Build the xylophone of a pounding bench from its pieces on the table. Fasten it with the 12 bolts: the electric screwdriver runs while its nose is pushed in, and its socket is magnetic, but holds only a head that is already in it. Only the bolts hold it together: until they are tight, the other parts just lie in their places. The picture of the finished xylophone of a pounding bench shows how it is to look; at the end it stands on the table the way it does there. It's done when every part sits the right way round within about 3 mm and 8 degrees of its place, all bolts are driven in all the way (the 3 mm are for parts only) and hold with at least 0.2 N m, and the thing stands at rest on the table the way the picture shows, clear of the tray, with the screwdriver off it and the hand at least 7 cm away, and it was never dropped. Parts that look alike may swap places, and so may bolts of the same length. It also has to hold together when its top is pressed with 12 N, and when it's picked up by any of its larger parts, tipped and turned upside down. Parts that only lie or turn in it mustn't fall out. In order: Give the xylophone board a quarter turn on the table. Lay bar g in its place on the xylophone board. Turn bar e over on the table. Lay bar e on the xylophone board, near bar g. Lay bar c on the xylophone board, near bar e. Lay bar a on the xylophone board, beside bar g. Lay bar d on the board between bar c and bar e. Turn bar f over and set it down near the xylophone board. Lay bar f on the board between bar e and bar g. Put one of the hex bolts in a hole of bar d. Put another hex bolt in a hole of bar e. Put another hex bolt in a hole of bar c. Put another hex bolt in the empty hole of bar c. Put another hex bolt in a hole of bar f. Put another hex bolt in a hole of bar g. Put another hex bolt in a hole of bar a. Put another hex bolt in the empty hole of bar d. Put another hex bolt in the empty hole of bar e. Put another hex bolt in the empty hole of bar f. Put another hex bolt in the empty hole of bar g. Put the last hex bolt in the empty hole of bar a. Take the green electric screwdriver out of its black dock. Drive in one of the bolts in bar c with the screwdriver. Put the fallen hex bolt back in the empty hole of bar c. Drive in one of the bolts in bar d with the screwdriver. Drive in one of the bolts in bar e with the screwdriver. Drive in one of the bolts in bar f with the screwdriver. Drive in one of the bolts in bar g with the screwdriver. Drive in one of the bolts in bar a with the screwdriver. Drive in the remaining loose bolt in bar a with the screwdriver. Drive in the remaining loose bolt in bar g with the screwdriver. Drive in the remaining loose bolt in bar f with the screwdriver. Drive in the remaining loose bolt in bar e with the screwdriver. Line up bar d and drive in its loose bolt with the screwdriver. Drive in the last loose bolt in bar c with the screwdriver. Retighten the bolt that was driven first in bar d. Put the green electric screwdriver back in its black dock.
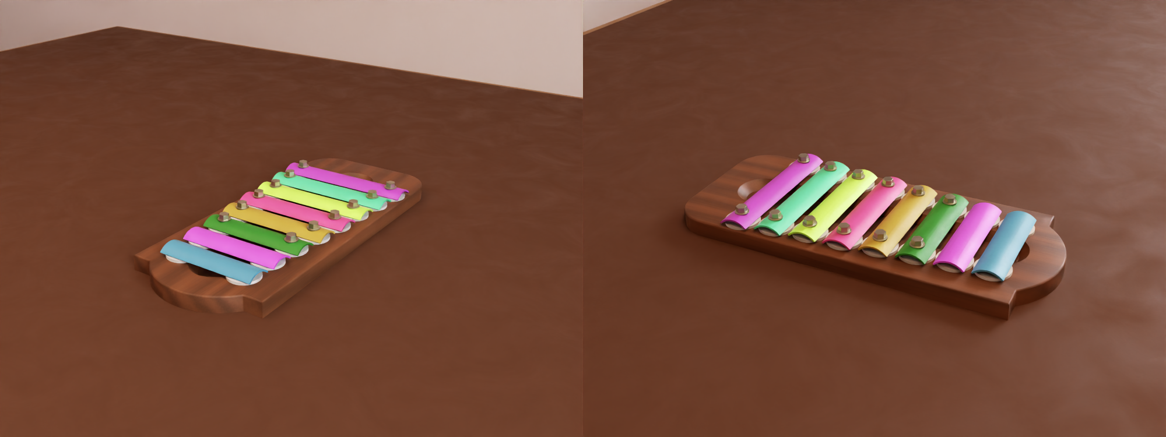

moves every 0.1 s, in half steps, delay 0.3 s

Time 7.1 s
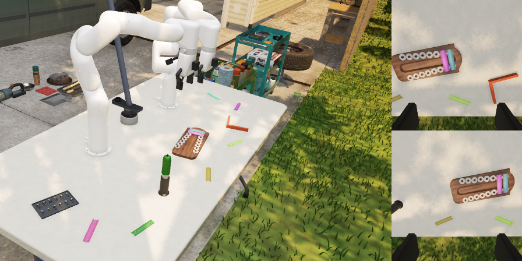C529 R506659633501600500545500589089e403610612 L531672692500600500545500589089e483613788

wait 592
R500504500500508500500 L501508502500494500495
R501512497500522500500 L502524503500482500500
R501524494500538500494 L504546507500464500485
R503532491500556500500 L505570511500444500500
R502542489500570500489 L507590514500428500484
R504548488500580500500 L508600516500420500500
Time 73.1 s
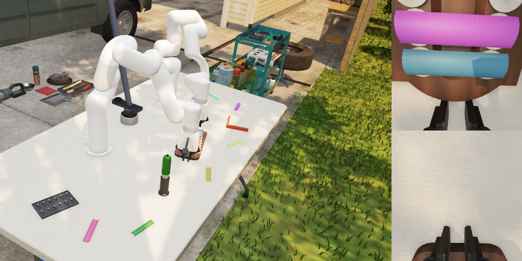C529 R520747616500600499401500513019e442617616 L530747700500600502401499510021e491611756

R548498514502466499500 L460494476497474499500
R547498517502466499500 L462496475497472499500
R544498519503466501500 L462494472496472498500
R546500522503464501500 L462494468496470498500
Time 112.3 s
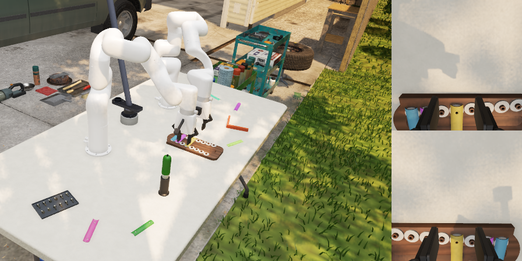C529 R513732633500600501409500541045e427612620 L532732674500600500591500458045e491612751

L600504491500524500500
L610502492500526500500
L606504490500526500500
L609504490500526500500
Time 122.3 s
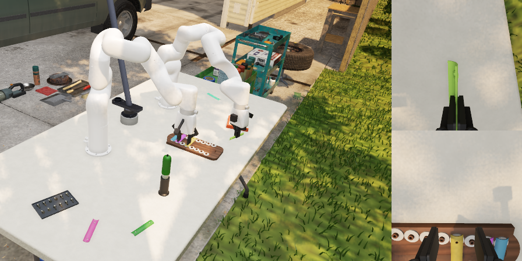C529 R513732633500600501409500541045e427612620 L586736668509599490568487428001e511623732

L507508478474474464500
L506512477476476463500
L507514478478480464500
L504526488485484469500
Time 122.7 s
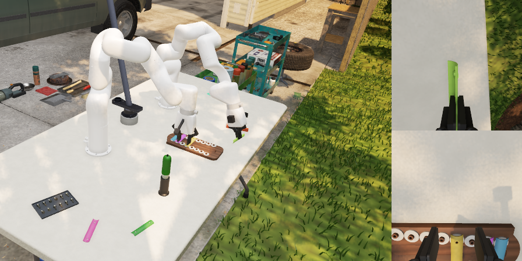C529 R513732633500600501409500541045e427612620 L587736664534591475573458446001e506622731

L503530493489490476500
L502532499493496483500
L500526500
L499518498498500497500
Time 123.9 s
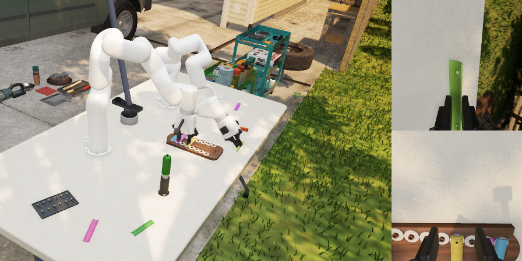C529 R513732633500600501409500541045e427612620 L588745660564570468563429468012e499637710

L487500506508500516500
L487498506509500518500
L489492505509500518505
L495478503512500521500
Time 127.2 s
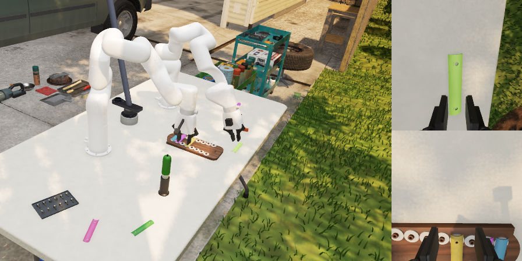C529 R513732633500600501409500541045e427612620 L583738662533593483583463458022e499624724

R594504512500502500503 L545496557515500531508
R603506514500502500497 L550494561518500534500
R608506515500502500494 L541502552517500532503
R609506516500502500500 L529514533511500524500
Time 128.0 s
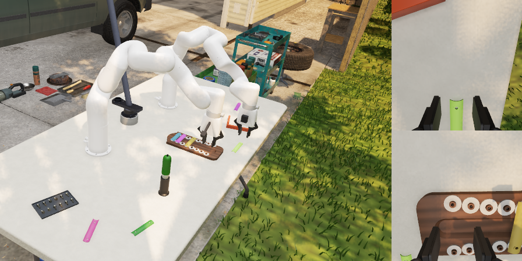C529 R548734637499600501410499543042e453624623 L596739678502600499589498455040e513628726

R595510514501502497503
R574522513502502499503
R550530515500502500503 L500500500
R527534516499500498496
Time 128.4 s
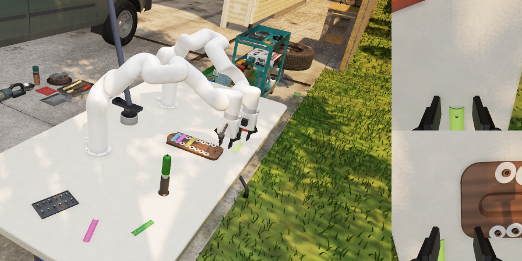C529 R570736640500600500410500544042e468638625 L596743677500600500589500454040e516631724

R512526511
R504512502
hold
hold
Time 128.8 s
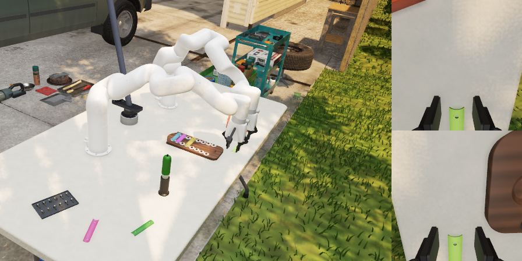C529 R578742643499600500411499545042e477653627 L596743677500600500589500454040e516631723

hold
R500500500
hold
hold
hold
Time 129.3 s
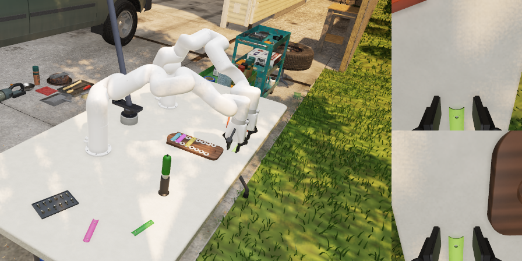C529 R579743643500600500411500545040e477653627 L596743677500600500589500454040e516631723

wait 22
R500500500500500500467 L500500500500500500468
R500502500 L500502500
R500504500 L500504500
R500510500 L499508498
R503514501 L499512498
R503514501 L499514498
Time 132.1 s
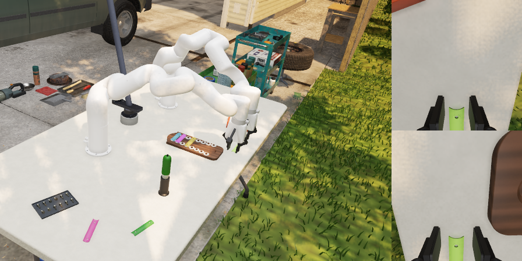C529 R579743643500600500411500545039e477653627 L596743677500600500589500454026e516631723

R503512501 L500512500
R501510502 L499510498
R498510501 L499508498
R501508502 L498508497
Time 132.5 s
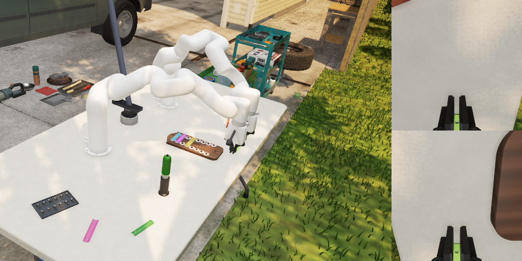C529 R579746643500600500411500545004e477655628 L596746677500600500589500454006e516632723

R502506503 L498506497
R503506505 L496504493
R504500507 L496502491
R503502508 L496500491
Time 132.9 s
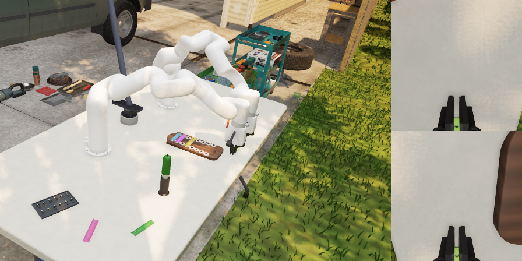C529 R579748643500600500411500545005e478656628 L596747677500600500589500454006e517633722

R505502511 L493500490
hold
R503500512
hold
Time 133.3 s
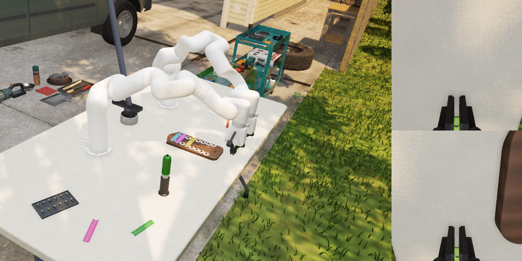C529 R580748644500600500411500545005e478657628 L596748676500600500589500455006e516634721

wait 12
R502492513 L493492490
R502482513 L493482490
R501466512 L491466487
R495454511 L486458486
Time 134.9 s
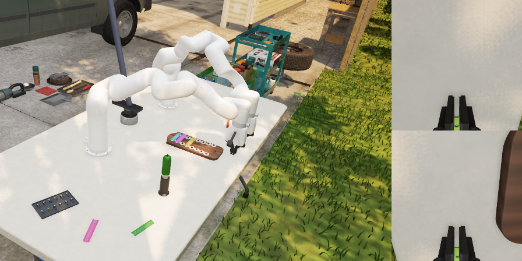C529 R580748644500600499411500545005e479658628 L596748676501600501589500455006e516634721

R477462505 L467464483498500501500
R455478501 L447480478
R436492494 L426494472
R426494494503496498500 L416496472498500501500
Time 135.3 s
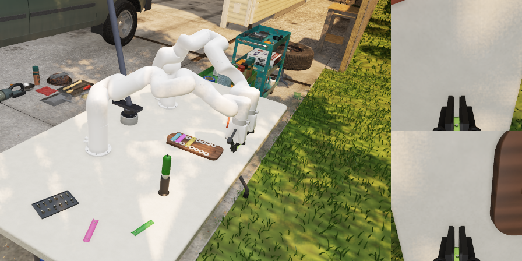C529 R579743644500600499411500545005e477655628 L595742676501600501589500455006e514631723

R423492493 L412496472
R420494491 L410498469
R417494490503498501500 L407498468498500501500
R420494491503496501500 L408496470
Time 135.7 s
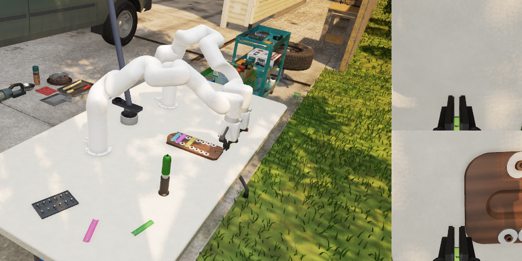C529 R567741641500600499411500545005e469640626 L583740673500600501590500456006e508626725

R418494492 L407496468497500499500
R418496492502496499500 L408498470
R426496494 L412496469498500501500
R437496496 L424494472
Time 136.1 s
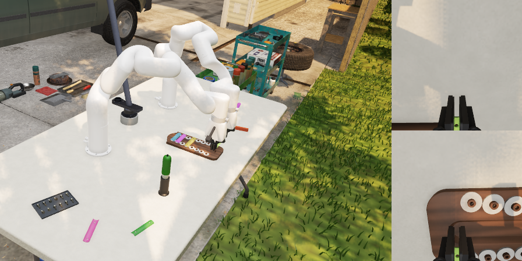C529 R550740636500600500410500544005e458628624 L565740669500600501590500457006e500622729

R450498500 L436498475498500501500
R464502504502498499500 L452502479
R481506508 L469506482
R497510509 L483508485
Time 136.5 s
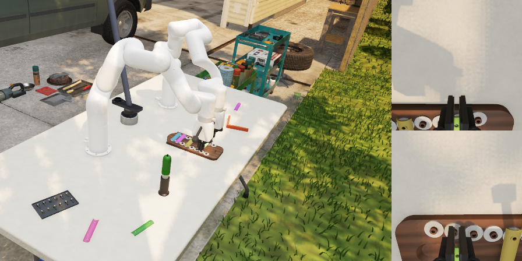C529 R534740632500600500409500543005e448620622 L549740665500600501591500458006e495619732

R505506511502498499500 L492506488
R504502514 L492502488
hold
hold
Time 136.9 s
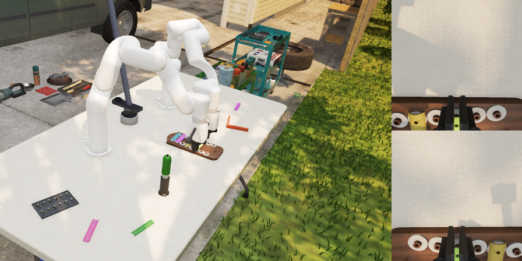C529 R529742631500600500409500542005e445619622 L543742664500600501591500459006e493619731

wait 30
L494496487
R506500513 L497498488
R504502514 L497500488
R504502514
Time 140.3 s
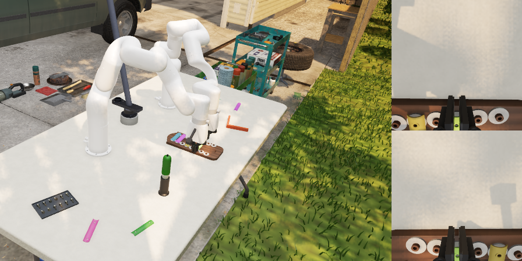C529 R529743631499600499409499542005e446619622 L543743664500600501591500459006e493619731

R503500512 L494498487
hold
hold
hold
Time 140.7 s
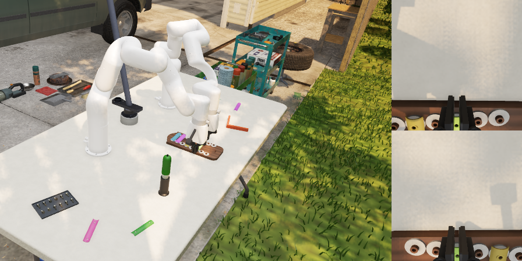C529 R529744631499600500409499542005e446619622 L543744664500600501591500459006e494619730

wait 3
R504498509 L496496491
R503498508 L497498492
R503500505 L498500497
R503500501 L499500498
R502500499 L500500500
R499498496 L502498503
R497490495500500500503 L503490508
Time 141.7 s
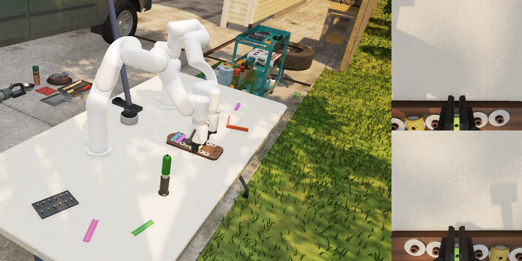C529 R529744631500600500409500542005e446619622 L543744664500600501591500458006e494619730

R497480495500500500511 L506480508500500500510
R498474494 L504474507
R496476491500500500521 L503474508500500500523
R494476487 L506476513
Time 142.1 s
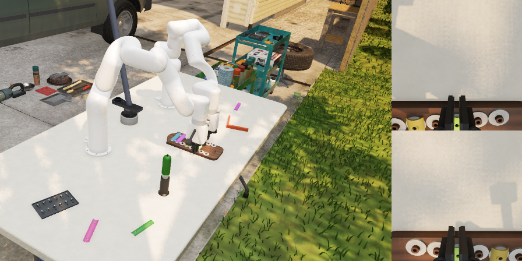C529 R528743630500600500409500541005e445619622 L544743665500600500591500458006e494619731

R493474486500500500518 L507476514500500500527
R494474484 L507474514
R494480487500500500510 L504478514500500500514
R493484490 L505482511
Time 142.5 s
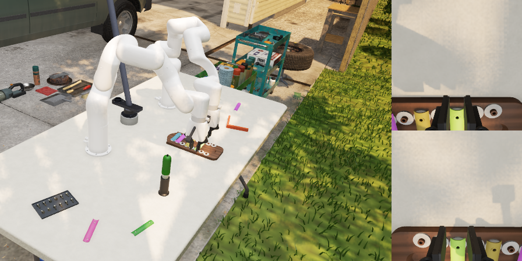C529 R527738629500600500409500541029e442617621 L544738666500600500591500458022e493617736

R496488493 L503488505
R498494497 L502494503
hold
R502498499
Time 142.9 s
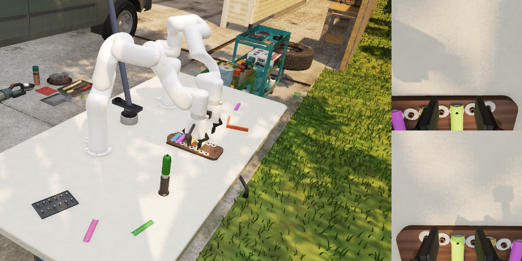C529 R526733626501600500409501541045e438615620 L546733669500600500591499458045e493615740

hold
hold
hold
hold
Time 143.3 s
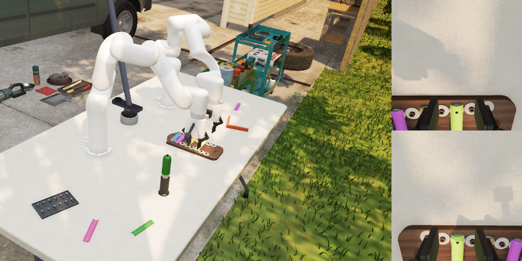C529 R526732625501600500409500541045e437615620 L546732669500600500591500458045e493614741

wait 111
L503500508500498500503
L511500524
L521500546500498500497
L530502567
L535504582500498500491
L541502591
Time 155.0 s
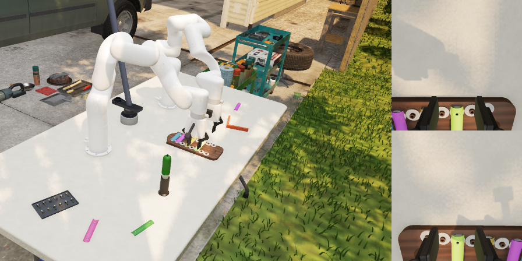C529 R526732625501600500409500541045e437615620 L547732671500600500591500459046e493614742

L544502598500498500497
L544502598500496500500
L545502600
L544502598501498502500
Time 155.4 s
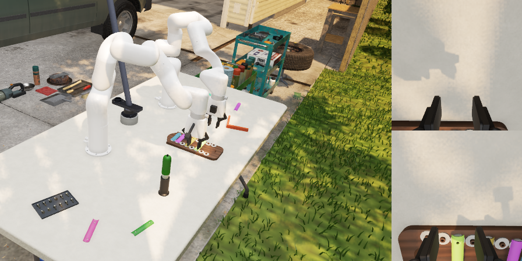C529 R526732625501600500409500541045e437615620 L554733688500600500592500460040e494612750

L542502599501498502496
L542502599502496499500
L544500598
L545500597500498500500
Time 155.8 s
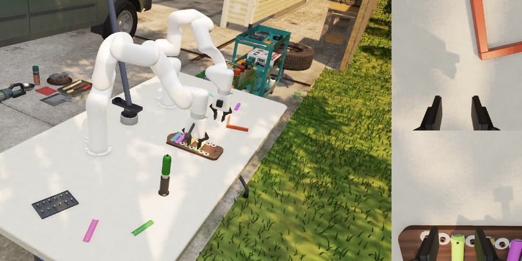C529 R526732625501600500409500541045e437615620 L563733708500600500592500461037e494611759

L546502599500496500495
L544500596500496500500
L543500594
L545500597502496499500
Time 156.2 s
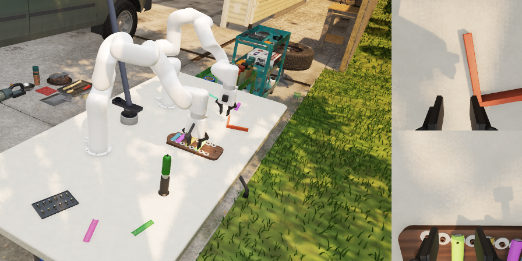C529 R526732625501600500409500541045e437615620 L572733729500600500593500463033e495610764

L545502597502496499496
L544502596
L544502596500498500500e537512466
L544502598500498500500
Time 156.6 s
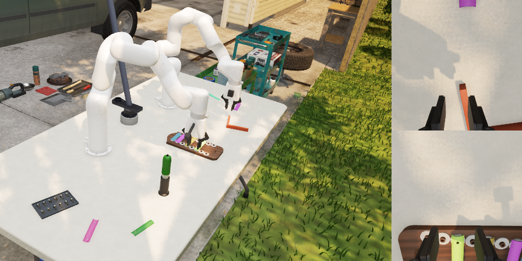C529 R526732625501600500409500541045e437615620 L581733749500600500594500466028e497611763

L545500600500496500496
L544502598
L539510584502498499500
L528524561502498499500
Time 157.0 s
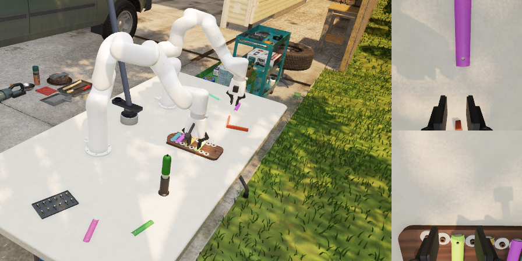C529 R526732625501600500409500541045e437615620 L590734769500600500594500467024e505613757

L518534538
L507538517
L502530503500500500503
L499516498500500500503
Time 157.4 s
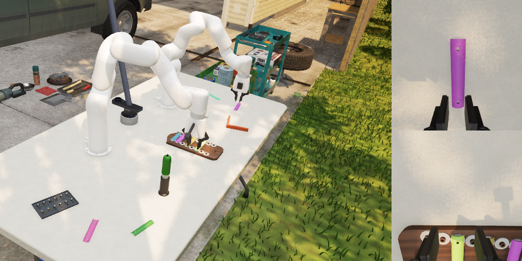C529 R526732625501600500409500541045e437615620 L598736787500600500595500469020e516618753

L501504502501500497503
L500500500502500499495
L499500498500500500500
hold
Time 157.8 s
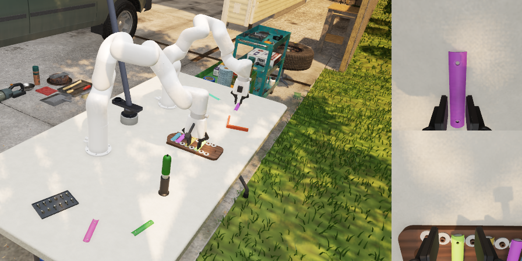C529 R526732625501600500409500541045e437615620 L599742789500600500595500469024e522621752

hold
hold
hold
hold
